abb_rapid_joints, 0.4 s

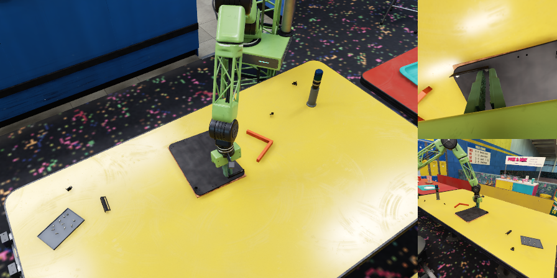R joints -11 50 103 16 20 -52, 877 176 783, 10 11 -99, 75 -66 0, 10. Torso joints 630. Base. Camera 1729 447 1971, -63 -26 -73, -35 94 -3
MoveAbsJ [-10.7,50.4,103.4,15.7,19.6,-52.4], vmax, fine, tool0;
g_MoveTo 10.0;
Set_torso [630.1];
Set_base [0.0,0.0,0.0];

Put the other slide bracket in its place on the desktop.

MoveAbsJ [-10.6,46.6,102.8,13.0,24.0,-49.5], vmax, fine, tool0;
Set_base [-0.1,0.1,0.0];
